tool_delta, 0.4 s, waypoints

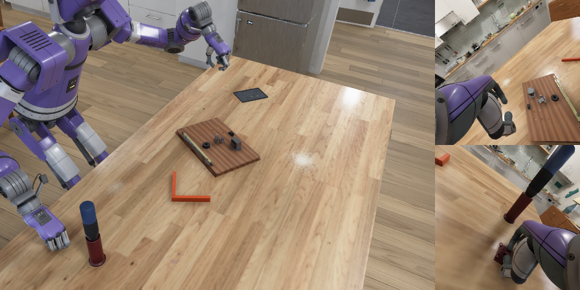R -399 959 701, 5 100 -3, 83 -6 -56, 6, tips 17 32 106, 18 62 108, 6 44 74, -10 40 66. L 49 681 1353, 0 100 0, -82 0 57, 10, tips 17 -29 106, 18 -65 108, 6 -43 74, -10 -40 66. Base. Camera 1717, 5 62 79, 100 -8 0

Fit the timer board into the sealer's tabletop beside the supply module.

R500500500500500500494t500505500i501495500m500499500r500500500 L501500501500500499500i500500500m500500500r500500500 B500500500
